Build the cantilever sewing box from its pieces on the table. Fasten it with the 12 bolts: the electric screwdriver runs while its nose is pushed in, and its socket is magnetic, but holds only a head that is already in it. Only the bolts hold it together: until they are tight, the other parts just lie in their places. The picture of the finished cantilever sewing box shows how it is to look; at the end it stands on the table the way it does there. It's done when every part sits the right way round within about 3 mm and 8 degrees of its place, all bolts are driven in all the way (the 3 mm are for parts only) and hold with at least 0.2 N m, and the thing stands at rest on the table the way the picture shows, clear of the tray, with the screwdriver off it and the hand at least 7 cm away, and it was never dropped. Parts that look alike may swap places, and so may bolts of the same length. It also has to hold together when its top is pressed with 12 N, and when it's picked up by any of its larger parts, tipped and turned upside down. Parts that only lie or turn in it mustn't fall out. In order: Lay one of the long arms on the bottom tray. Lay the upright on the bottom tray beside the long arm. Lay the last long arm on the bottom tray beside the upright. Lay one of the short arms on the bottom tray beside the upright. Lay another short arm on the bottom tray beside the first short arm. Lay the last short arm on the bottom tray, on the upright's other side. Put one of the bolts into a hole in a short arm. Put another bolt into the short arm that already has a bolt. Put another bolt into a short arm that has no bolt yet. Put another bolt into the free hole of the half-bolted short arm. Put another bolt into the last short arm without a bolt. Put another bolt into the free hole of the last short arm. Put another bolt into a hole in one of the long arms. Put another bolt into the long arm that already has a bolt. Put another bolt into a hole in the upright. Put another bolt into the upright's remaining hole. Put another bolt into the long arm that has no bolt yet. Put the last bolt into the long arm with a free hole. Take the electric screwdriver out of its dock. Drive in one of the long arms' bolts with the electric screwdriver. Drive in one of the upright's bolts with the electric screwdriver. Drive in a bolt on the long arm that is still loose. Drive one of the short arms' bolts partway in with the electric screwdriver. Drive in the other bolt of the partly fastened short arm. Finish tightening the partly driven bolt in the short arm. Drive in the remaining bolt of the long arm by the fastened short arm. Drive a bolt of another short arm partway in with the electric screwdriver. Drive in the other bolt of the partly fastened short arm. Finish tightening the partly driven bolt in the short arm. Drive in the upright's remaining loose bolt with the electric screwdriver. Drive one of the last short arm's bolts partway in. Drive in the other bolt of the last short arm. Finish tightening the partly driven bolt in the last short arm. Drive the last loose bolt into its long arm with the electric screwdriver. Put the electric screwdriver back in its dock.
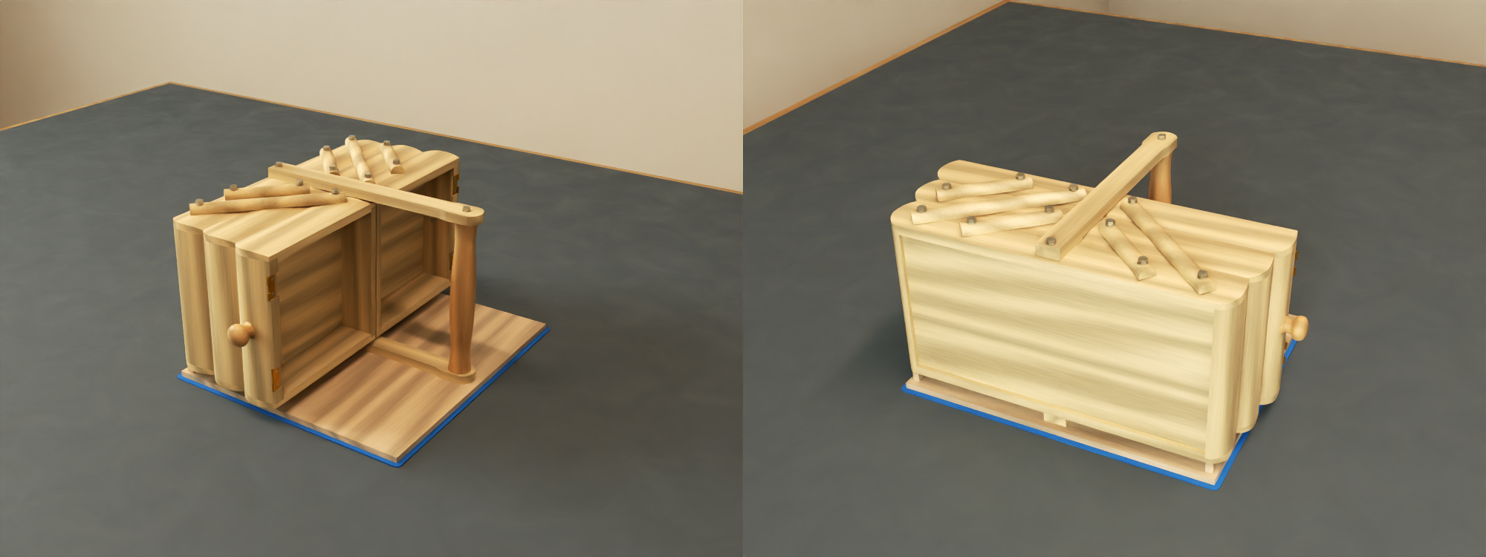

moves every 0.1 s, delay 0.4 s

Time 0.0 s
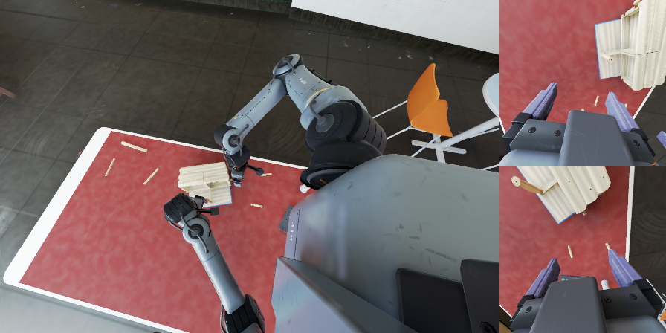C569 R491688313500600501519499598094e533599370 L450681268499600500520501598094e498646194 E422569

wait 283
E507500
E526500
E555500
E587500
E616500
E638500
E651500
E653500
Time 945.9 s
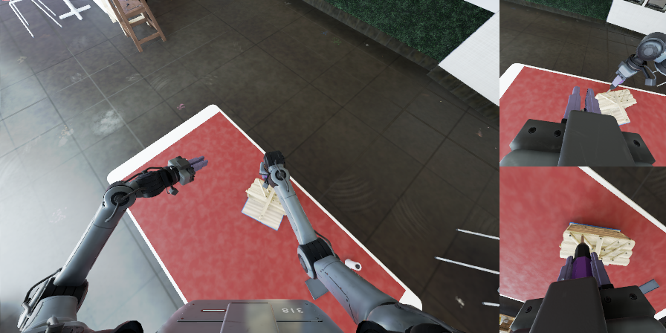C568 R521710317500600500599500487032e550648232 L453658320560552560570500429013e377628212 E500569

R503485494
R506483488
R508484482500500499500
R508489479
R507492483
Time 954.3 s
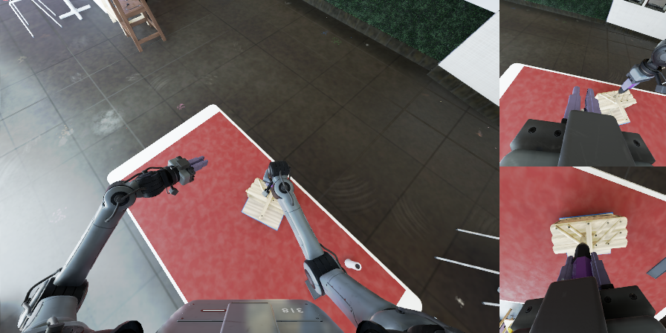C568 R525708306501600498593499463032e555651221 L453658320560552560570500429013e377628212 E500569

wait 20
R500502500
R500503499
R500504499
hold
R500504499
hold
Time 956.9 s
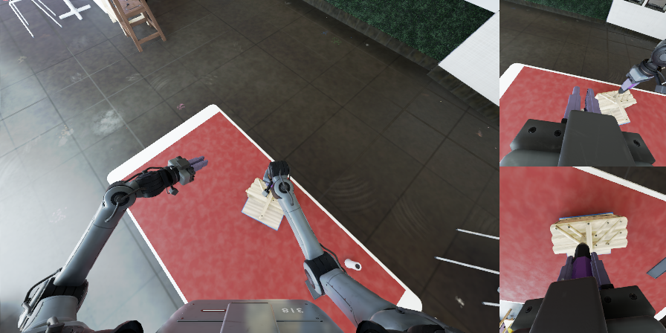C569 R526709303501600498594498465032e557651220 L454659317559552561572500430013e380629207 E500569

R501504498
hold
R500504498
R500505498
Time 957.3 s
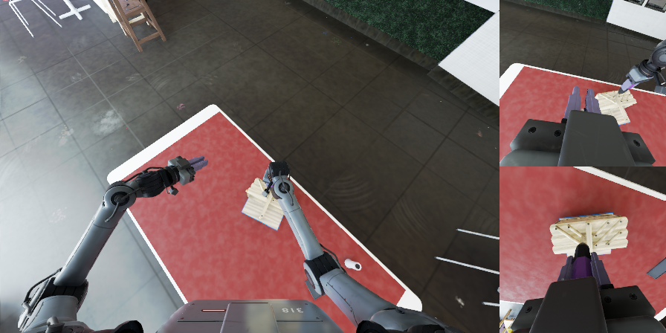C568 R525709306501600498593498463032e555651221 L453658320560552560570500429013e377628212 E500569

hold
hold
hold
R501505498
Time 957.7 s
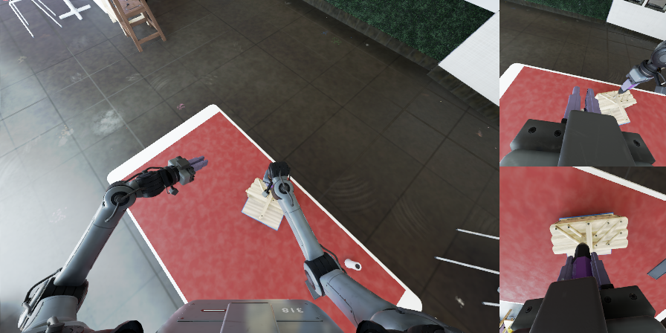C568 R525709305501600499593499463032e555651221 L453658320560552560570500429013e377628212 E500569

hold
hold
hold
hold
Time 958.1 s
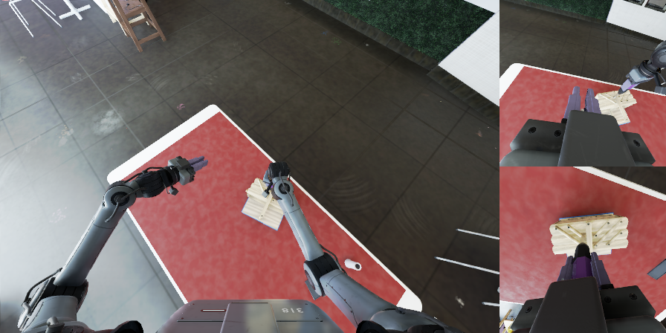C568 R525709305501600499593499463032e555651221 L453658320560552560570500429013e377628212 E500569

R500505498
hold
hold
hold
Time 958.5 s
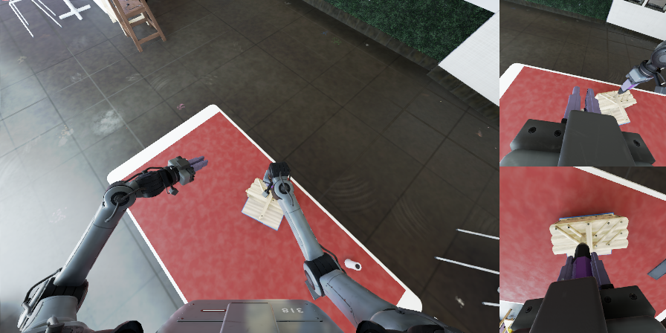C568 R526710305501600499593499463032e554651221 L453658320560552560570500429013e377628212 E500569

hold
R501505498
hold
hold
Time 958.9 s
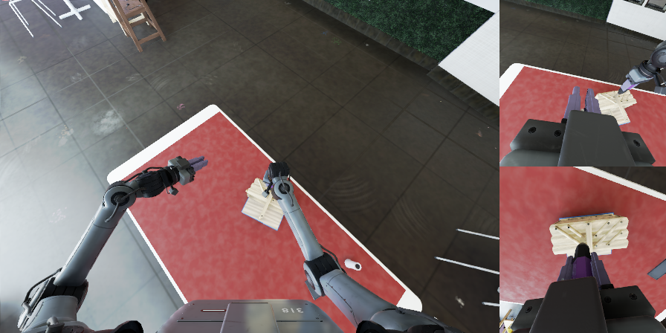C568 R525710305501600499593499463032e554651221 L453658320560552560570500429013e377628212 E500569

hold
hold
hold
R500505498
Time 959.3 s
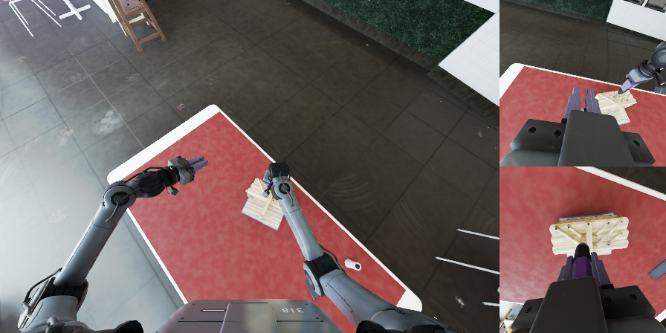C568 R526710305501600499593499463032e554651221 L453658320560552560570500429013e377628212 E500569

hold
hold
R501505498
hold
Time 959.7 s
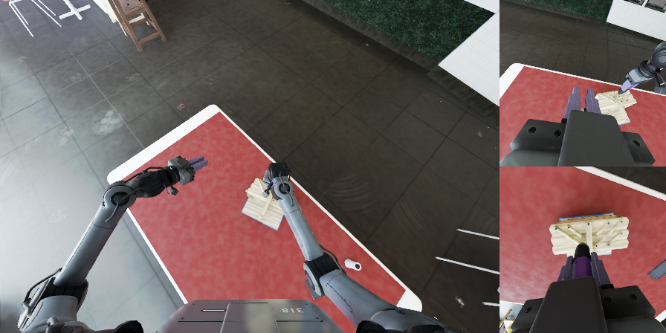C568 R526710305501600499593499463032e554651221 L453658320560552560570500429013e377628212 E500569

hold
R500506498
hold
hold
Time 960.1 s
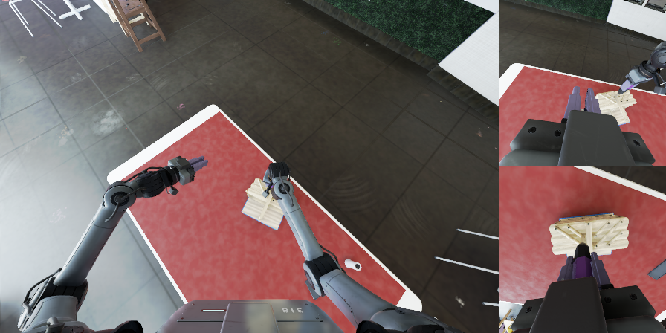C568 R526710305501600499593499463032e554651221 L453658320560552560570500429013e377628212 E500569

hold
hold
hold
R501505498
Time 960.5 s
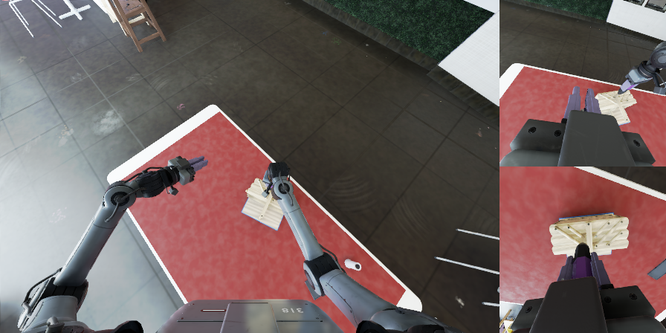C568 R525710305501600499593499463032e554651221 L453658320560552560570500429013e377628212 E500569

hold
hold
hold
hold
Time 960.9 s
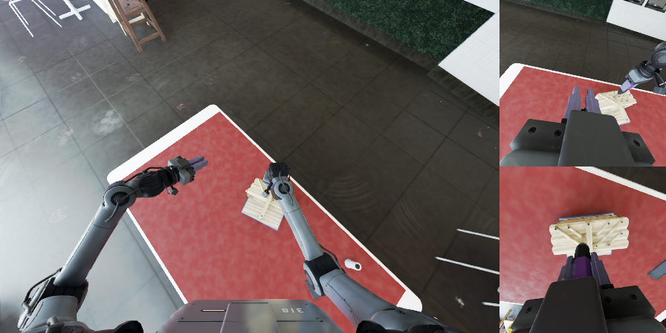C568 R525710305501600499593499463032e554651221 L453658320560552560570500429013e377628212 E500569

hold
R501505498
hold
hold
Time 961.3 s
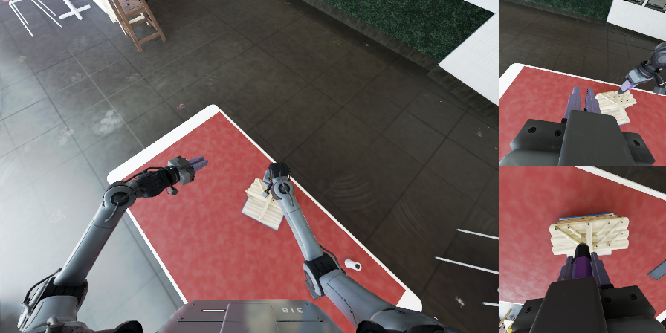C568 R526711305501600499593499463032e554651221 L453658320560552560570500429013e377628212 E500569

R500505498
hold
hold
R501505498
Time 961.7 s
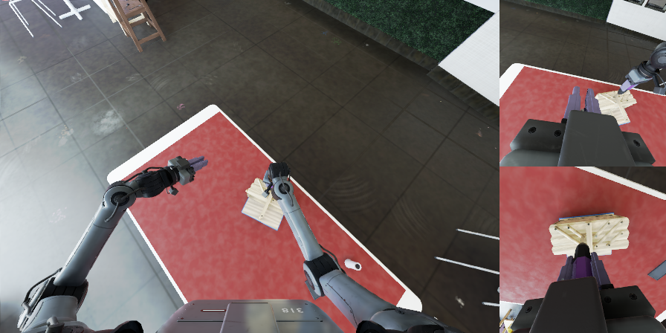C568 R526711305501600499593499464032e554651221 L453658320560552560570500429013e377628212 E500569

hold
hold
hold
hold
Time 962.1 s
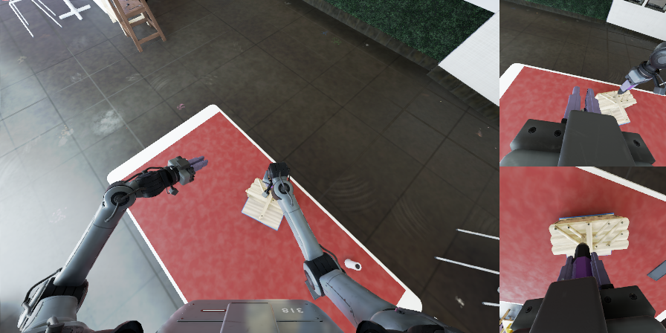C568 R525711305501600499593499464032e554651221 L453658320560552560570500429013e377628212 E500569

hold
hold
hold
hold
